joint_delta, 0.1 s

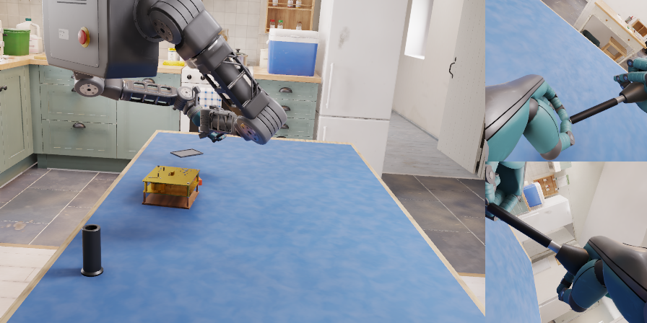R joints 38 24 -82 96 -45 -68 64, 571 -18 184, 76 -27 -59, 64 49 60, 0, tips 12 34 122, 19 38 120, 6 42 76, -10 38 74. L joints 27 35 -41 79 93 -56 20, 516 112 129, -45 -76 -48, -88 27 39, 0, tips 18 -38 106, 19 -52 108, 6 -44 64, -10 -43 57. Torso joints 606. Base. Camera -688 -1172 567, 70 66 -28, 70 -71 6

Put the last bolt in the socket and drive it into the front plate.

R500499502501503498498500t518536481i505477483m500501496r500502493 L444525519570461604512500t500497499i501505497m500500500r500501500 B500500500
